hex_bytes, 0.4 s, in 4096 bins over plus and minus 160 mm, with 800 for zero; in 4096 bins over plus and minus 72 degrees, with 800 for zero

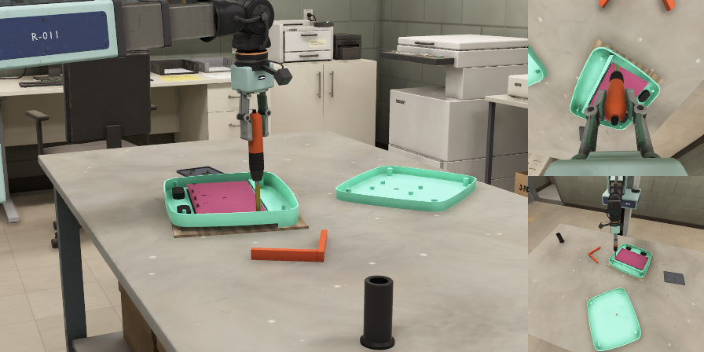R -22 270 1516, 2 100 7, -74 6 -67, 30. Base. Camera 473, 0 23 97, 100 1 0

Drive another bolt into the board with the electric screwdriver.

800800800800800800C9F800800800
